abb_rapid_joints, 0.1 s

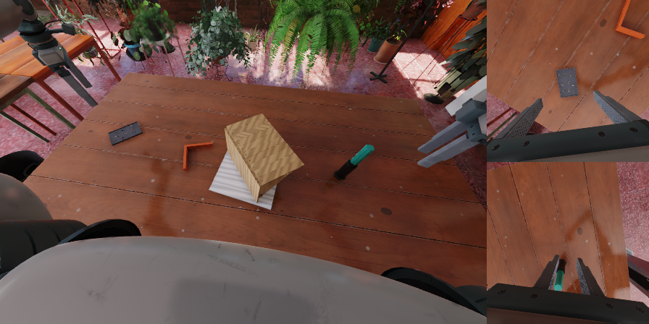R joints 113 79 -103 120 -81 96 -28, 453 -458 259, 0 0 -100, -93 36 0, 44. L joints 104 68 -102 61 94 -93 -54, 594 696 236, 0 0 -100, -73 -68 0, 128. Torso joints 684. Base. Camera 123 11 635, 52 8 -85, 15 -99 0
T_ROB_R: MoveAbsJ [112.9,79.0,-102.7,120.3,-81.5,96.2,-27.5], vmax, fine, tool0;
T_ROB_R: g_MoveTo 43.7;
T_ROB_L: MoveAbsJ [103.7,67.5,-102.5,61.2,94.2,-92.6,-53.9], vmax, fine, tool0;
T_ROB_L: g_MoveTo 128.0;
Set_torso [684.4];
Set_base [0.0,0.0,0.0];

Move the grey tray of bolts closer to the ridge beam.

T_ROB_L: MoveAbsJ [100.3,67.6,-102.4,61.1,94.6,-89.4,-54.1], vmax, fine, tool0;
